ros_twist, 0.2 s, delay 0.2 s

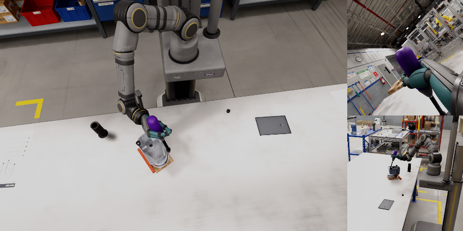R 499 -97 275, 22 97 7, 95 -23 20, 0, tips 15 48 99, 18 54 103, 4 38 101. Base. Camera 756 -80 870, -46 0 -89, 9 100 -4

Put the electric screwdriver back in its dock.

twist: {linear: {x: 0.049, y: -0.036, z: 0.010}, angular: {x: 0.25, y: 0.33, z: 0.05}}
gripper: {position: 0.000}
thumb: {thumb_x: 0.000, thumb_y: 0.000, thumb_z: 0.000}
index: {index_x: 0.000, index_y: 0.000, index_z: 0.000}
middle: {middle_x: 0.000, middle_y: 0.000, middle_z: 0.000}
cmd_vel: {linear: {x: 0.000, y: 0.000}, angular: {z: 0.00}}
